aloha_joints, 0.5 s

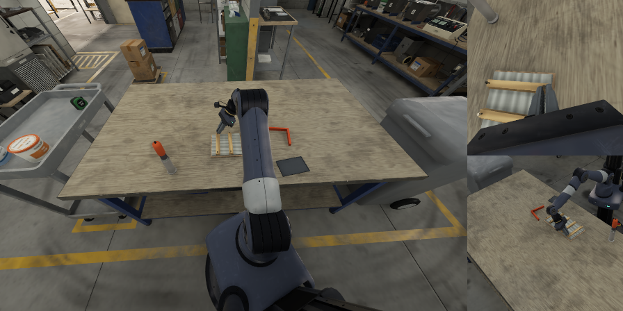R joints 19 68 45 32 82 -117, 650 -80 48, 0 56 -83, 100 -2 -2, 6. Torso joints 430. Base. Camera 9 122 688, 55 -25 -80, -42 -91 0
[0.335, 1.182, 0.785, 0.564, 1.423, -2.039, 0.06, 0.430, 0.000, 0.000, 0.000]

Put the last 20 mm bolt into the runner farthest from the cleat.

[0.335, 1.190, 0.776, 0.564, 1.426, -2.037, 0.19, 0.430, 0.000, 0.000, 0.000]
